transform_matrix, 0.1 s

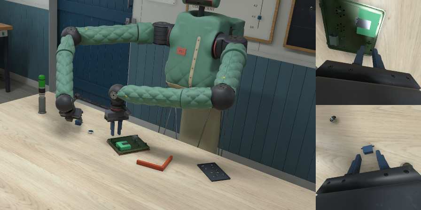R 684 -350 41, -66 -27 -71, -38 92 0, 43. L 703 -53 71, 0 1 -100, 90 -44 0, 24. Base. Camera 2083 1066 898, -79 -51 -35, -57 82 9
right matrix: -0.651 -0.382 -0.656 0.684 -0.271 0.924 -0.270 -0.350 0.709 0.002 -0.705 0.041; gripper: 0.043
left matrix: 0.435 0.900 0.001 0.703 0.900 -0.435 0.010 -0.053 0.010 -0.003 -1.000 0.071; gripper: 0.024
base: 0.000 0.000 0.000

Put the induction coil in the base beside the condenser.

right matrix: -0.651 -0.382 -0.656 0.678 -0.271 0.924 -0.270 -0.353 0.709 0.002 -0.705 0.032
left matrix: 0.435 0.900 0.002 0.703 0.900 -0.435 0.009 -0.053 0.009 -0.002 -1.000 0.071
